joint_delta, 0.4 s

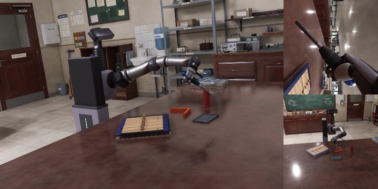R joints -38 121 90 35 -32 -76 47, -25 -739 213, -66 26 -70, -64 -68 36, 0, tips 13 41 102, 18 48 103, 3 35 103, -10 46 101. Torso joints 599. Base. Camera -1496 -1586 526, 76 61 -20, 60 -79 -11

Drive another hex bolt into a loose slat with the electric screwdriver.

R440518544527444620406500t500509496i499494498m501498499r500500500 B500500500
